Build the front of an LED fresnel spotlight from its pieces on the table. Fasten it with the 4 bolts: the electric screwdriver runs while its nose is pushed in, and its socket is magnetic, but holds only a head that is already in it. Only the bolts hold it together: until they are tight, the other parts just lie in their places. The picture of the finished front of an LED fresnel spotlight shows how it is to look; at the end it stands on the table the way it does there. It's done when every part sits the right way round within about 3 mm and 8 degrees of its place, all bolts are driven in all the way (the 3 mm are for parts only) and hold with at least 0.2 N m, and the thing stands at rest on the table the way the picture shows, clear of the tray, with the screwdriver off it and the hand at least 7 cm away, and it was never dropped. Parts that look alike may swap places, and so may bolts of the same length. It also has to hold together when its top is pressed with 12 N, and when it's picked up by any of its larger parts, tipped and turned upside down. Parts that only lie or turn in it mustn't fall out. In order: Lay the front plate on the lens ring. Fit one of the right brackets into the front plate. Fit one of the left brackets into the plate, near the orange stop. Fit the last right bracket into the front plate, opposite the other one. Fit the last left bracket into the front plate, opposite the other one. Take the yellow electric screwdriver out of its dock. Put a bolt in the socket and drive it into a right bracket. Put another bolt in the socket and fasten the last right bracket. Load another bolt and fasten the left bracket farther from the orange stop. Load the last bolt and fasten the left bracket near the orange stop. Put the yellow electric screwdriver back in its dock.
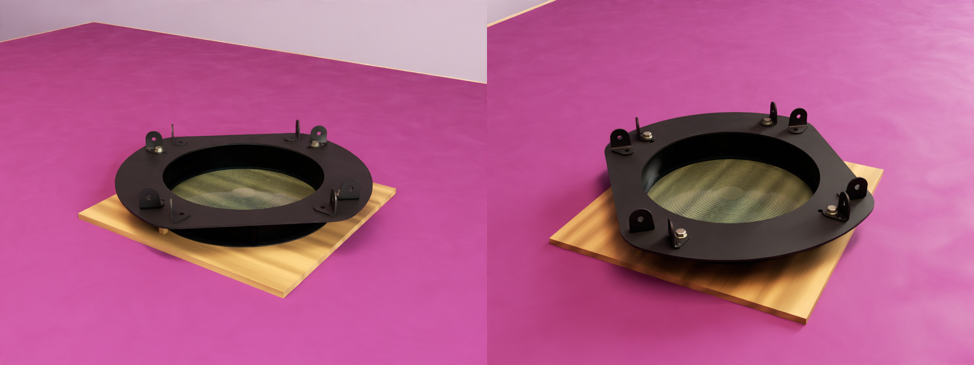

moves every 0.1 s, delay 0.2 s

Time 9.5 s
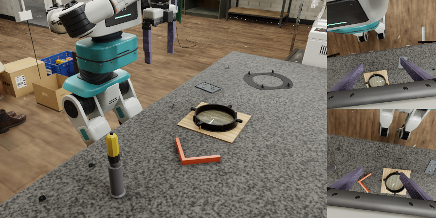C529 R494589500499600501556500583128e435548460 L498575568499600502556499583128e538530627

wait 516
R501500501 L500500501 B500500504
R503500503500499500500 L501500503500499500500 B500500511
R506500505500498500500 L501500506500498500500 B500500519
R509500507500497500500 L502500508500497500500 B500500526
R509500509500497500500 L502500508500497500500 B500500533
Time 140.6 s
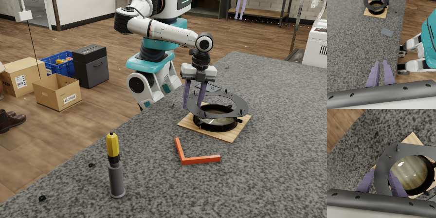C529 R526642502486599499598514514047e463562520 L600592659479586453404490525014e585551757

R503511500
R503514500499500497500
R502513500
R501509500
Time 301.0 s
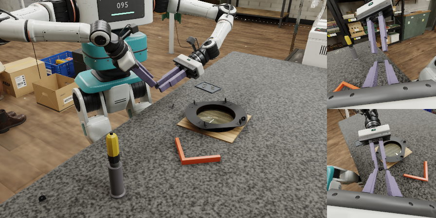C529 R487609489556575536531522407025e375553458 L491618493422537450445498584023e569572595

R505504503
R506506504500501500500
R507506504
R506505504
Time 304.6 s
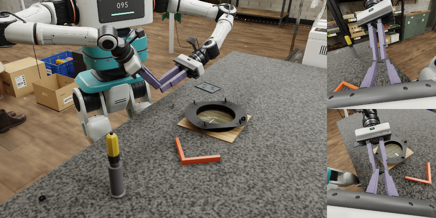C529 R491613491556575536530522407017e380554457 L491617493422537450445498584031e569572596

L509495506
L507496505
L505496504
L503498502
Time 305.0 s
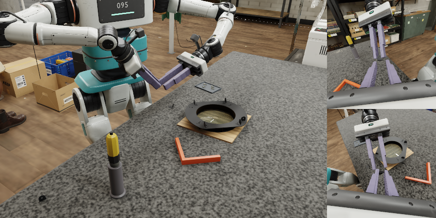C529 R491613491556575536530522407017e380554457 L495616496422537450445498584031e570570600

hold
hold
L500500500
hold
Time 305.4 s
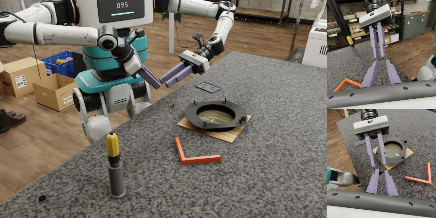C529 R491613491556575536530522407017e380554457 L496615497422537450445498584031e570570601

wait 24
B500500501
R502500501 L502500502500499500500 B500500511
R508500505500498500500 L508500506500497500500 B500500528
R516500511500495500500 L515500512500495500500 B500500544
R518500515500493500500 L517500515500494500500 B500500553
R513500512500495500500 L513500512500495500500 B500500553
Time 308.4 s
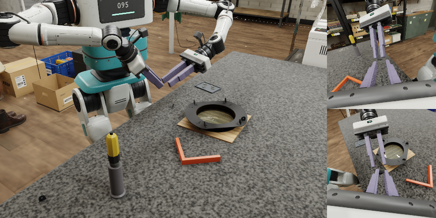C529 R498613496553575540537522410017e394555453 L503615502427538443438498579031e567569616

B500500544
R497499496500501499500 L497500496500501500500 B500500528
R489500488500504499500 L489500487500505500500
R485500484500506500500 L486500483500507500500
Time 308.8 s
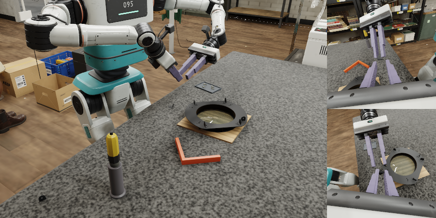C529 R513613510544575550554522419017e415555449 L517615517439537430424498565031e560569637

R487500485500506500500 L488500485500505500500
R492500492 L493500491500503500500
R497500498
R499500499
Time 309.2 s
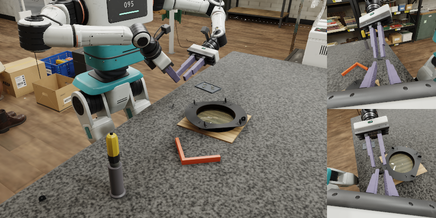C529 R508613504548575546548522415017e406555448 L512615511434537434429498570031e562571628

L500500500
hold
hold
hold
hold
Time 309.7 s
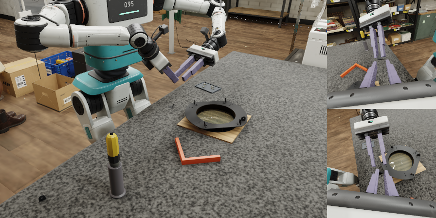C529 R508613504547575547549522415017e406555448 L512615511434537435429498571031e562571628

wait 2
R501501499500502501500 L501499502
R503503498501504503500 L503497504
R505505497502507506500 L506496506
R506507496503511510500 L508495507
R508510494503515513500 L508496507
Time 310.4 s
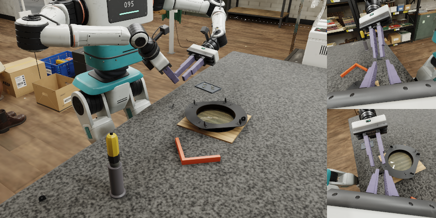C529 R508614504547576545544524414017e408554448 L513614512434537435429498571031e561570630

R510512491503519515500 L506496506
R510514490503521516500 L505498504
R511513490503521515500 L502499501
R511512491502521514500
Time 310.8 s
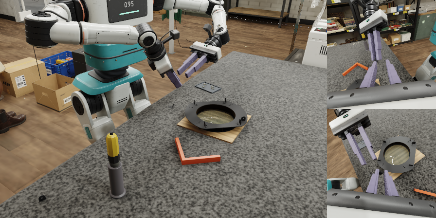C529 R512618501541583538516535408017e417551450 L516612515434537435429498570031e561569633

R510512491502522514500
R510513491501523513500
R510514490501523513500e525490510
R511513490501523512500
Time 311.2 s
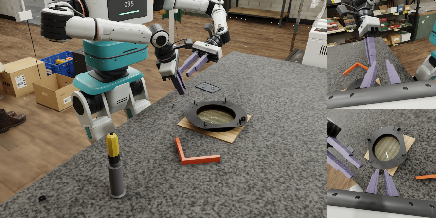C529 R516624497533590529478538410017e427548453 L516612515434537435429498571031e561569633

R511513489500524512500
R511513489499524511500
R511512490499524510500
R510512490498524510500
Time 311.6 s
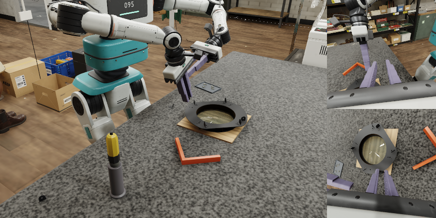C529 R521630492524595520441531425017e438545458 L516612515434537435429498571031e561569633

R510512490497524509500
R511512490497525508500
R511512490497525508500
R510511492497522507500
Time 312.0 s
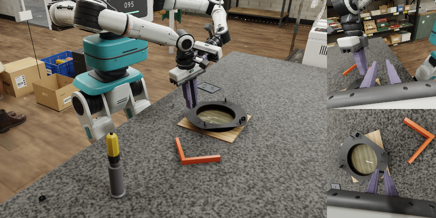C529 R525635488516598510415518451017e448545464 L516612515434537435429498571031e561569633

R508510493496519506500
R505508495497515504500
R503505498498510502500
R501503499499505501500
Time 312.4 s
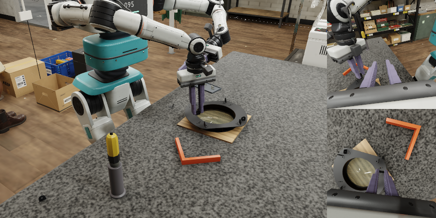C529 R529639485507600501402507480017e456547471 L516612515434537435429498571031e561569633

hold
hold
hold
hold
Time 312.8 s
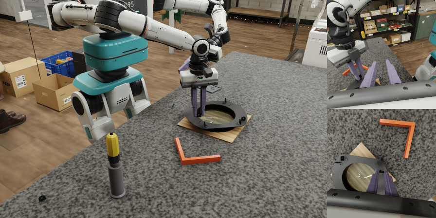C529 R530640485506600500401505487017e457548472 L516612515434537435429498571031e561569633

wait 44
R501503499501500500500
R501507500502500501500
R500512501502500501500
R500514501502499501500
R500512499
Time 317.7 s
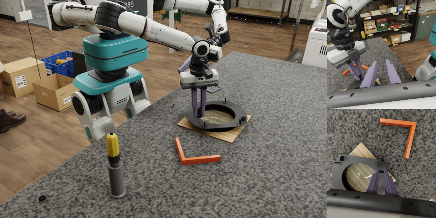C529 R530642485505600502401505487017e458550472 L516612515434537435429498571031e561569633

R500509500501500500500
R500506500
R500504501
hold
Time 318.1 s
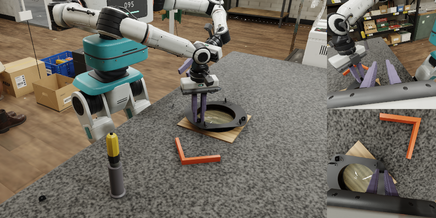C529 R530647485504600504401505486017e458553472 L516612515434537435429498571031e561569633

hold
hold
hold
R500501501
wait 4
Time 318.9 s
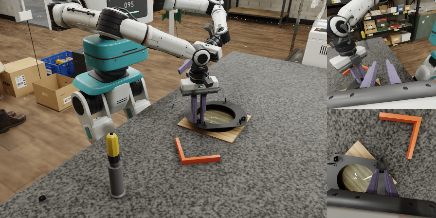C529 R530648485504600503401505486017e458554472 L516612515434537435429498571031e561569633

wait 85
R500501500
hold
R501501500
hold
R501501500
R501501499500500500508
hold
hold
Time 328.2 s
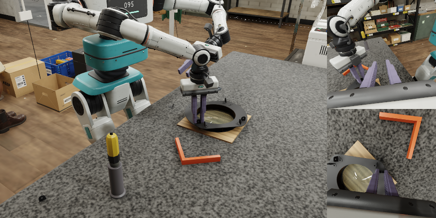C529 R530648485504600503401504486017e459554472 L516612515434537435429498571031e561569633

L500500500
hold
R500498500
R500495500
R500490500
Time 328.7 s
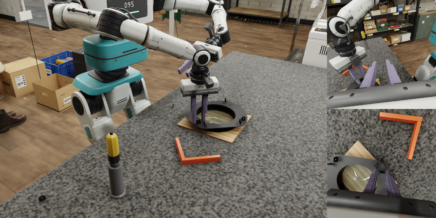C529 R530648485504600503401504486025e459554472 L516612515434537435429498571031e561569633

R500486500
R500482500
R500481500
R500484500
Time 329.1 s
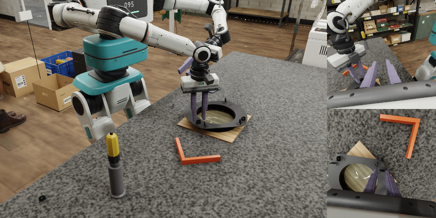C529 R530643485504600503401504486025e458550472 L516612515434537435429498571031e561569633

R500489500
hold
hold
hold
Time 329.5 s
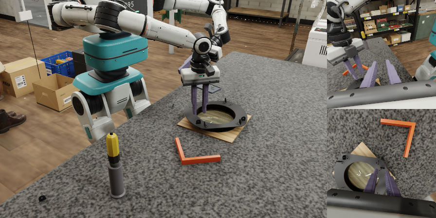C529 R530637485504600503401505486025e457548472 L516612515434537435429498571031e561569633

hold
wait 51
R499500501 L500500501
R498501504500497500500 L502498504502500499500
R496502508500494500500 L505495508504499498500
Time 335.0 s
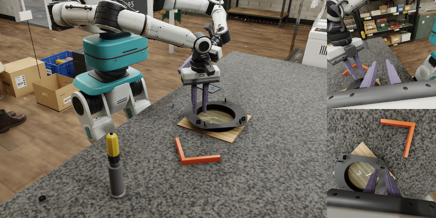C529 R530637485504600503401504486025e457548472 L516612515434537435429498571031e561569633

R493503516499489500500 L509492515506499496500
R490504523499485500500 L513489523509499494500
R487507530498480500500 L518485531513498492500
R485509534498477500509 L520482536515498491500
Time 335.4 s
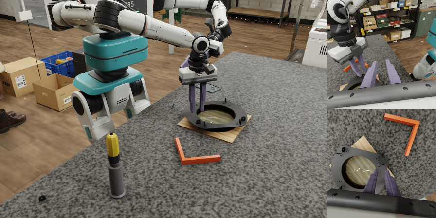C529 R527639491503600503404504471025e457547471 L520609522437547438428496569031e560564638

R484510536499475500500e505497506 L521481538516498490500
R483511536499475501513 L522481539516498490500e491482518
R482510536499475501500 L524481539515497490500
R482509536499475501500 L524481538515497490500
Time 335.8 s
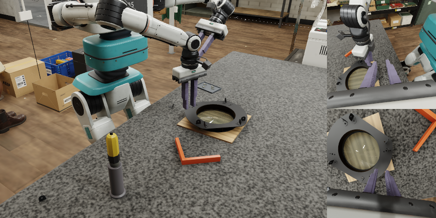C529 R520643506502600501421503439031e459545474 L529601538448568449424491565031e556555648

R483510536499475501500 L520484533514498491500
R486509537499476501500 L517487526511498492500
R487509533499479501500 L512491519508499494500
R488508527499482500500 L508494512505500497500
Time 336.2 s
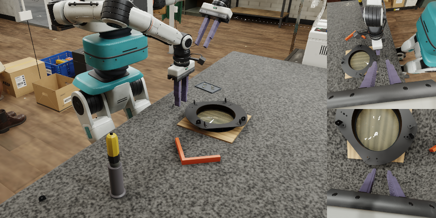C529 R513647522501600500449500414038e463546479 L538594552460583461420490559031e554552652

R490505519500487500500 L504498505503500499500
R493502512500492501500
R497501506
hold
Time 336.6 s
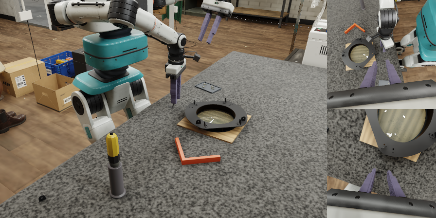C529 R509649531500600499468499405038e466547482 L540592555463586465419489558031e554551651

hold
hold
hold
hold
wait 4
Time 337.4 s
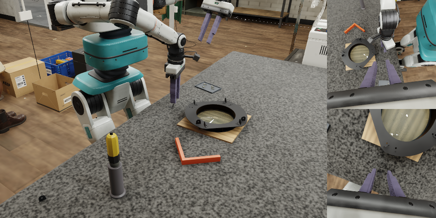C529 R509649531500600499469499405038e466547483 L540592555463586465420489558031e554551651

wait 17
R500500500500500500497
R500501500500500500496
R500504501500499500508
R500508502500499500497
R500511503
R501513502
R501515502500500499496
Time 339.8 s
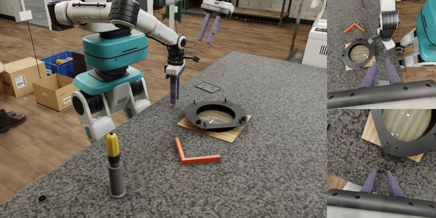C529 R509652532500600499469499405034e467549484 L540592555463586465420489558031e554551651

R501514501500500499497
R500511501
R500507500
R500504500
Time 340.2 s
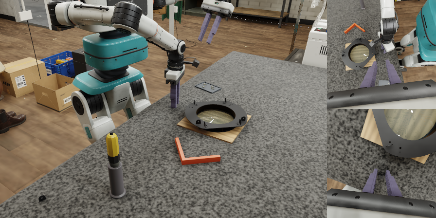C529 R509658532500600499469499405028e468553485 L540592555463586465420489558031e554551651

R500502500
hold
R500500500500500500497
hold
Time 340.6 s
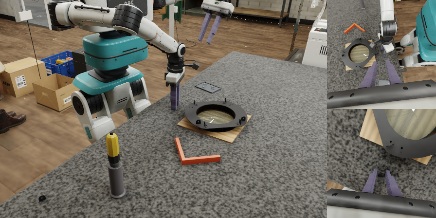C529 R509659532500600499469499405028e468553485 L540592555463586465420489558031e554551651

hold
R500500500500500500508
hold
R500500500500500500497
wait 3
